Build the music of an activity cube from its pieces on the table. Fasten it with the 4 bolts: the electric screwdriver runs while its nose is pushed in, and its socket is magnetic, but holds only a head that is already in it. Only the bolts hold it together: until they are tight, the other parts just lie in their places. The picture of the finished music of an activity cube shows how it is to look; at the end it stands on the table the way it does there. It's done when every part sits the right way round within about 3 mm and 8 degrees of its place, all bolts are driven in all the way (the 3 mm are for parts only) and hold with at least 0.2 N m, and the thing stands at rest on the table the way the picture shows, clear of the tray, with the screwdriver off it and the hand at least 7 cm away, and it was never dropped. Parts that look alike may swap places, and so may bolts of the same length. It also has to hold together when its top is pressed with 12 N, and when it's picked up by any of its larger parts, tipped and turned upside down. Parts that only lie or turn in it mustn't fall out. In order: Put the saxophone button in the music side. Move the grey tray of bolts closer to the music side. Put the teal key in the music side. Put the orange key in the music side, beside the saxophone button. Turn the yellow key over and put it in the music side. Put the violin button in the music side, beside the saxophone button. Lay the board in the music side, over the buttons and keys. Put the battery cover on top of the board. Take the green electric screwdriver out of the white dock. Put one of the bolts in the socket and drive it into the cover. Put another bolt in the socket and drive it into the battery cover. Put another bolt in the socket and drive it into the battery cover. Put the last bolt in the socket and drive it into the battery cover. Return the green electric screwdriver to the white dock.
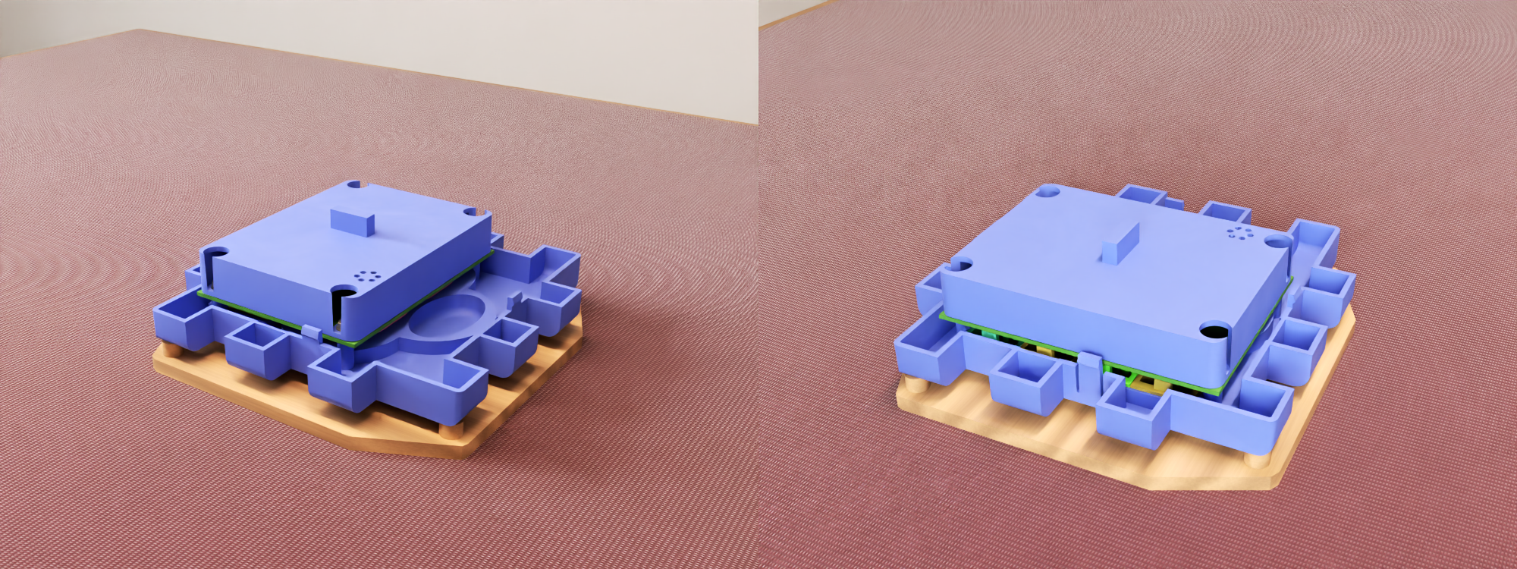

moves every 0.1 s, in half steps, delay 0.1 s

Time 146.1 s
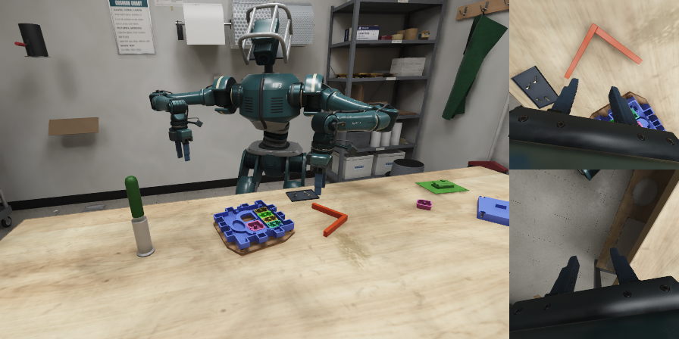C521 R425585510499600500568501427052e385530574 L556592439500600499461499408050e619541481

L605498515502454501500
L606498516500454500500
L602500515500454500500
L603502514500454500500
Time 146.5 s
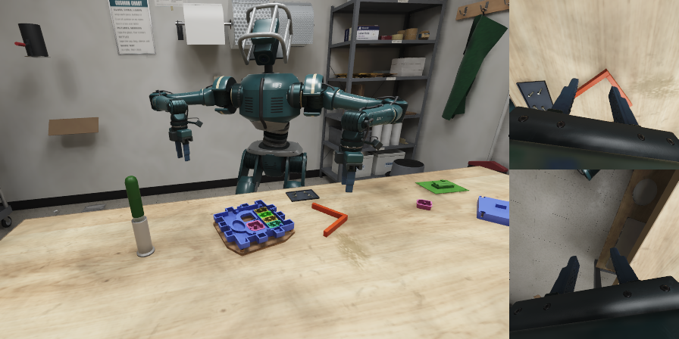C521 R425585510499600500568501427052e385530574 L576591441500600500490500401050e633536495

L607502514501454498500
L609502516501454498500
L608502517500454500500
L605502515500454500500
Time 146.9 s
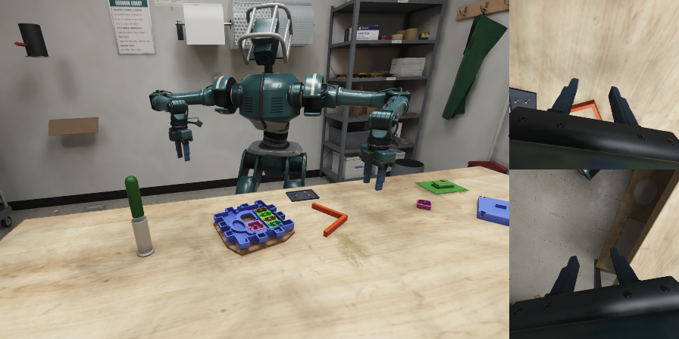C521 R425585510499600500568501427052e385530574 L602592445500600500528500404050e642529508

L605500515500454500500
L606500513500454500500
L607500514501454498500
L603504511501458498500
